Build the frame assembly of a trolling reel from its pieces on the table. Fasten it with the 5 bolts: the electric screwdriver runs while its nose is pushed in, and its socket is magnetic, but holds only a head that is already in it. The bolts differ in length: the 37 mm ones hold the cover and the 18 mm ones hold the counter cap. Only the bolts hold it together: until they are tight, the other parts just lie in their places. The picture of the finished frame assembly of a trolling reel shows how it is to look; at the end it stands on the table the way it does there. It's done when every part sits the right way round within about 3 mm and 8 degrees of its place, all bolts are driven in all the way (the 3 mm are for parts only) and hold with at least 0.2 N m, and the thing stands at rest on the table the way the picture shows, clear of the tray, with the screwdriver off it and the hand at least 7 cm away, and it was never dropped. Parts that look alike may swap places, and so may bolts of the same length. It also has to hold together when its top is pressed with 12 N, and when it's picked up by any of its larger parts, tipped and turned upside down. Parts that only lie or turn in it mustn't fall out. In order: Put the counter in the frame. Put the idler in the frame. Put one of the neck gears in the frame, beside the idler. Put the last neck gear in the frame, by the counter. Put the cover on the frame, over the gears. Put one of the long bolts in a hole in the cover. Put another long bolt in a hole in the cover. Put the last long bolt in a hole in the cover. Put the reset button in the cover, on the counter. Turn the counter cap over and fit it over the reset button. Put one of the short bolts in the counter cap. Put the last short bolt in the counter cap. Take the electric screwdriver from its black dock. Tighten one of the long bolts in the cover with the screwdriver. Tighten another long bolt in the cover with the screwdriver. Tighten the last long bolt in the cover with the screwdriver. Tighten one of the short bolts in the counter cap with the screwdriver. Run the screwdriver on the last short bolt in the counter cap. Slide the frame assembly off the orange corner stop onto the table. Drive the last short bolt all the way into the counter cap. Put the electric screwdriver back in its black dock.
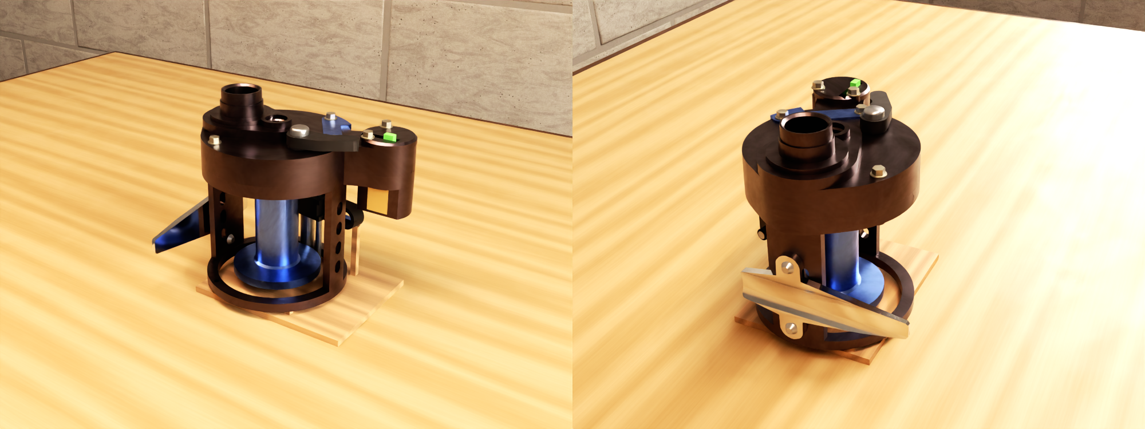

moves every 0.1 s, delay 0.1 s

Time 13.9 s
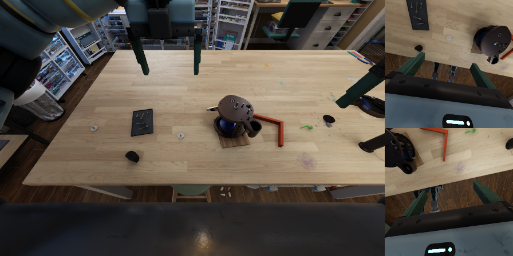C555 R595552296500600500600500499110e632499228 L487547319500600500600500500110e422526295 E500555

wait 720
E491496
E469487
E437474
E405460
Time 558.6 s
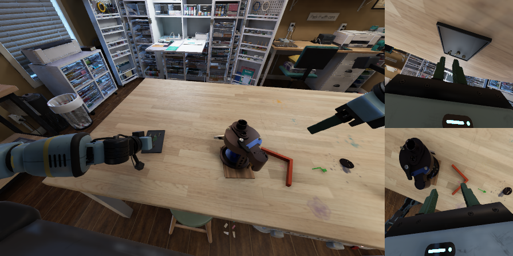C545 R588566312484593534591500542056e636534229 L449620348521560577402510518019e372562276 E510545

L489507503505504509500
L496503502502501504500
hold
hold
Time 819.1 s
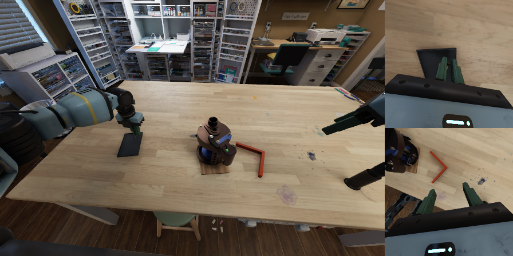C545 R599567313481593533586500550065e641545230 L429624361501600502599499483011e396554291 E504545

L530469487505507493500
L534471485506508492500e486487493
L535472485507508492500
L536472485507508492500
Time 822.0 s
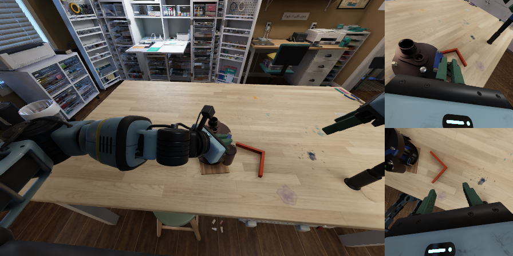C545 R599566312481593533586500550065e641545230 L529584315573549549556501417011e412561296 E504545

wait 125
L500502500499500499500
L500504500497499498500
L499505500496498497500
L499505500
L500505500499500499500
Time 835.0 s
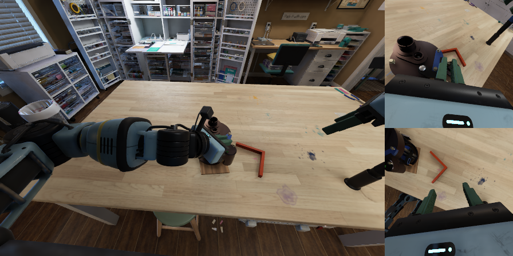C545 R599566312481593533586500550065e641545230 L529586315573548548557495418011e412564295 E504545

L500503501500500499500
L500502501502500498500
L500501500503500495500
L499500499504500494500
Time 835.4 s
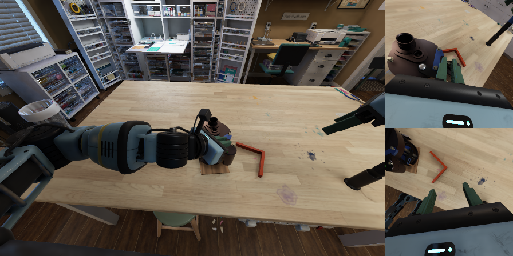C545 R599566312481593533586500550065e641545230 L529587315575546549557495418011e411568294 E504545

L498500499505500493500
L499500499506500492500e492518491
L499500498506500491500
L498500498506500491500
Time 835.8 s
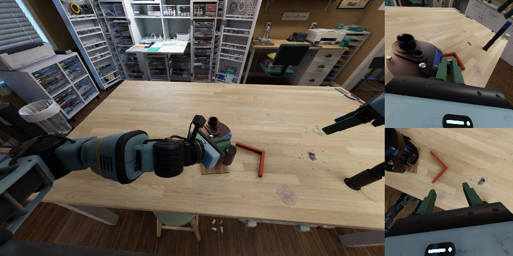C545 R599566313481593533586500550065e641545230 L528587315579533552556495417011e408576290 E504545

L497502499505500492500
L498502499504500494500
L498503499503500495500
L499502499
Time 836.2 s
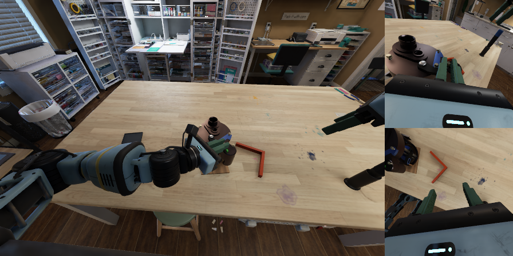C545 R599567313481593533586500550065e641545230 L528588314582521553555495417011e405584285 E504545

hold
hold
hold
hold
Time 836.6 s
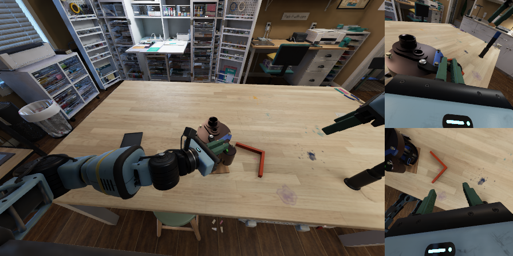C545 R599567313481593533586500550065e641545230 L527589314582519554555495417011e405585285 E504545

hold
L500500500500500500514
L500500500500500500506
hold
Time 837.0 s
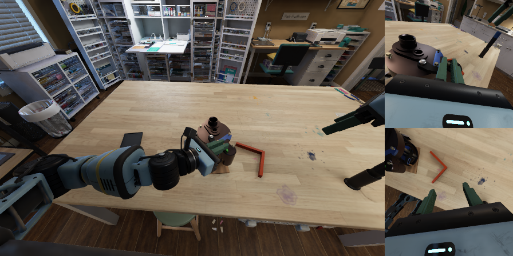C545 R599567313481593533586500550065e641545230 L527589314582519554555495417022e405585285 E504545

hold
hold
hold
L498499498
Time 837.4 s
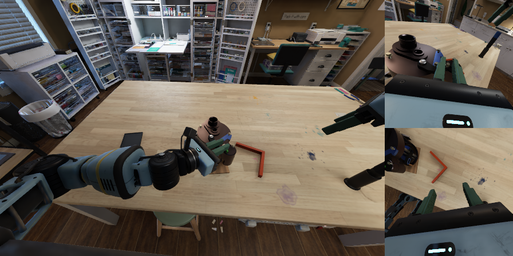C545 R599567313481593533586500550065e641545230 L527589314582519554555495417017e405585285 E504545

L493496496
L492490495
L495480498
L498476500e499481509
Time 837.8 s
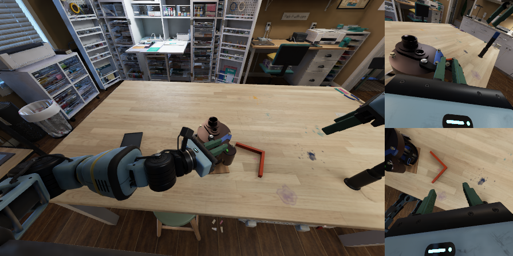C545 R599567313481593533586500550065e641545230 L525585313582519554555495417017e403582285 E504545

L500480500
L500487500
L500493500
hold
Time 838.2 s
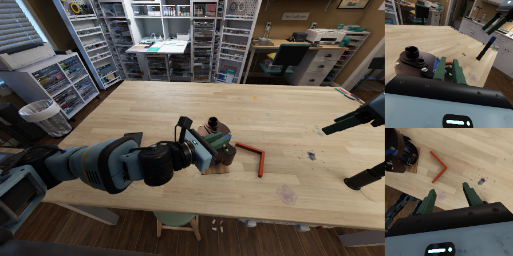C545 R599567313481593533586500550065e641545230 L525577313582519554555495417017e403577288 E504545

hold
hold
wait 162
E488498
E464493
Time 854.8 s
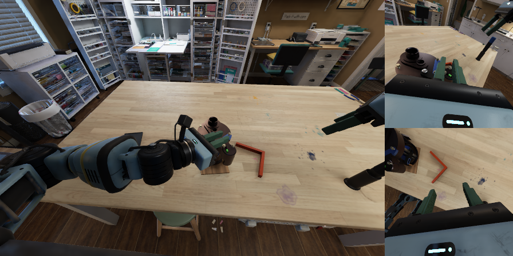C545 R598567314481593532586500551065e641545232 L524577313582519554556495417017e402577287 E504545

E432487
E400480
E374475
E359472
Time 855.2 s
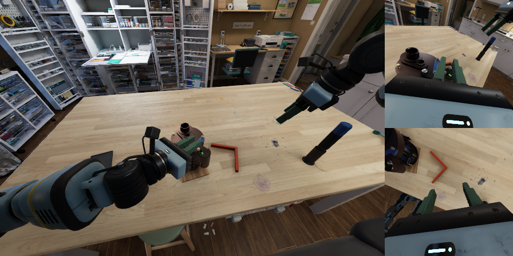C541 R559568343470593523561500579065e629547282 L490579315556519580582495444017e387579247 E482540

E355471
E363473
E382477
E410482
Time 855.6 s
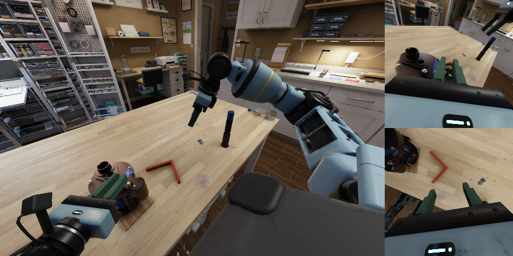C534 R482571356462593502505500600065e573550346 L441582294500519598600495501017e395582179 E448533

E445489
hold
hold
hold
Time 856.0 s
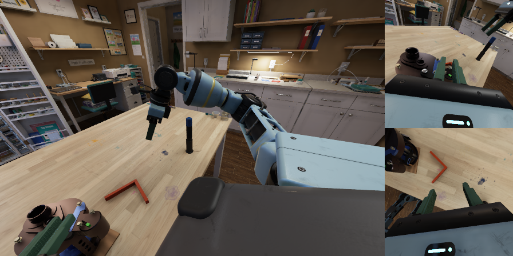C532 R457572350463593495487500599065e549551357 L429583282482519596598495519017e405583160 E437531

hold
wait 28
R503499503499501499497 L497500496499500500500
R508498510499504498500 L492498489496499499500
R513495519498508496497 L486496480492498497500
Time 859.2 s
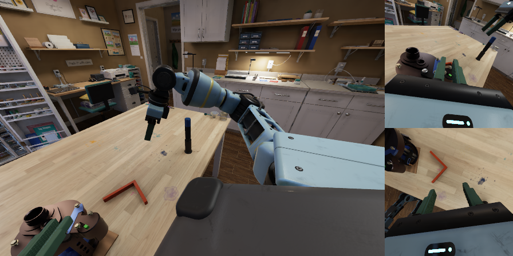C532 R458572351464593494488501599062e550550357 L428583280481521596598495520017e405580157 E437531

R519493528497512494500 L480496471489498496500e492462471
R523493533496514492500 L475496464487498496500
R525494534496515491500 L474496461486497495500
R525497534497516491497 L474496460485497495500
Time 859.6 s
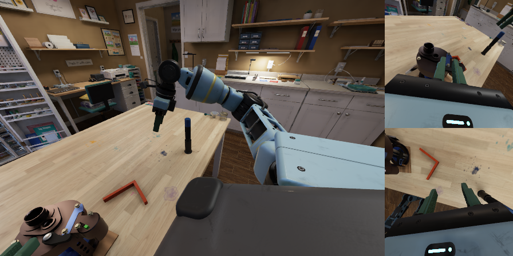C532 R467570364472596496506507600059e552549357 L418581266480537590597493525017e403564142 E437531

R524500533498516492500 L474495460485497495500
R524503533499515492497 L474494460485497495500e510465467
R524505532499514492500 L474496460485497495500
R524507533499515492500 L474495459485496496500
